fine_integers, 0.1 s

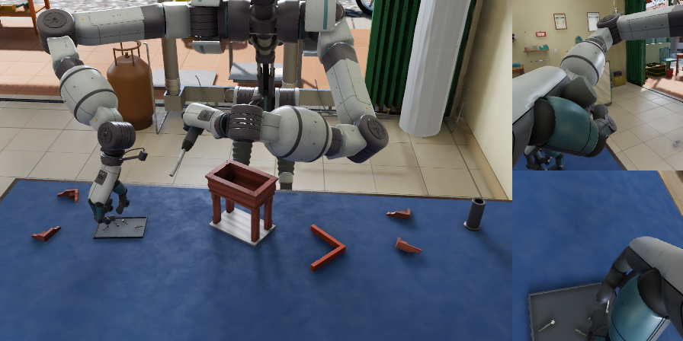R 645 -410 807, -15 14 -98, 81 -54 -20, 2, tips 24 42 133, 27 75 135, 9 54 93. L 569 -158 1069, -57 -24 -78, 14 91 -39, 0, tips 47 -80 126, 30 -52 80, 7 -50 80. Base. Camera 1868 103 1803, -83 -6 -55, -7 100 0
64490,-41033,80738,-26023,-13856,1004,188,2444,4219,13274,2658,7488,13520,882,5405,9283,56894,-15754,106892,-3417,-25022,4536,0,4726,-8012,12558,2967,-5229,8012,713,-4984,8003,0,0,0

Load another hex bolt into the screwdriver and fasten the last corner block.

65001,-41893,80986,-23338,-17324,1378,219,2454,4280,13270,2658,7392,13506,880,5434,9216,56482,-16301,104938,-4050,-25218,4078,0,4432,-9206,11648,3029,-5620,6907,699,-5100,7647,27,-10,-2
